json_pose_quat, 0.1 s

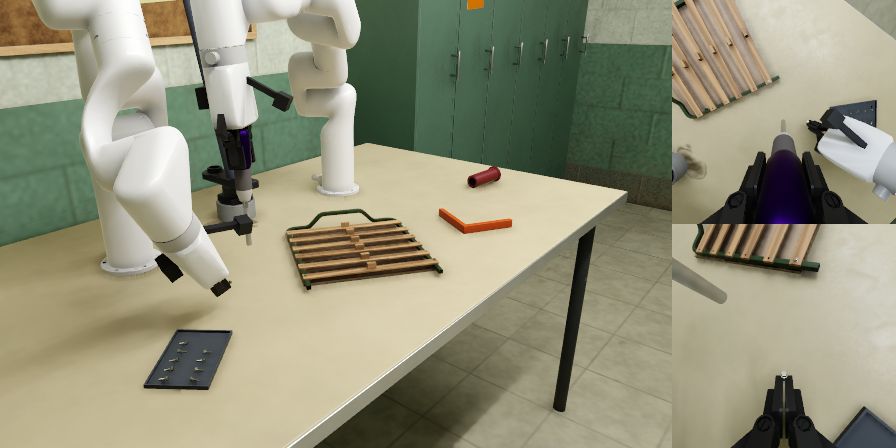R 379 -328 62, -17 51 -84, 93 -19 -30, 2. L 355 -237 275, 9 4 -100, 51 -86 1, 36. Camera 1127 -812 512, -64 68 -37, 73 68 -2
{"right": {"position": [0.379, -0.328, 0.062], "rotation": [0.267, -0.765, -0.579, -0.090], "gripper": 0.002}, "left": {"position": [0.355, -0.237, 0.275], "rotation": [0.006, -0.963, -0.264, -0.049], "gripper": 0.036}}

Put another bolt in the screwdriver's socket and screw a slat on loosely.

{"right": {"position": [0.371, -0.296, 0.063], "rotation": [0.352, -0.666, -0.625, -0.205], "gripper": 0.000}, "left": {"position": [0.356, -0.237, 0.267], "rotation": [0.005, -0.962, -0.268, -0.046], "gripper": 0.000}}
